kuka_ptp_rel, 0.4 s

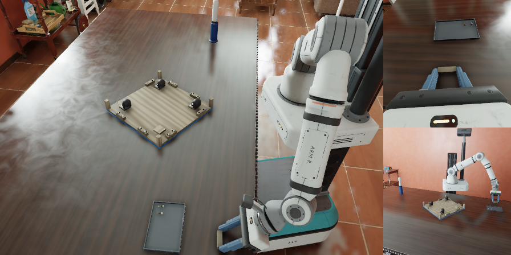R joints -64 52 98 -74 45 138, 459 467 17, 69 -14 -71, -20 -98 0, 46. Torso joints 455. Base. Camera 612 829 776, -13 -72 -68, -99 17 0

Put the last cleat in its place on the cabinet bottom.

PTP_REL {A1 0.00, A2 -0.32, A3 0.09, A4 0.21, A5 0.06, A6 -0.30}
GRIP(39.9)
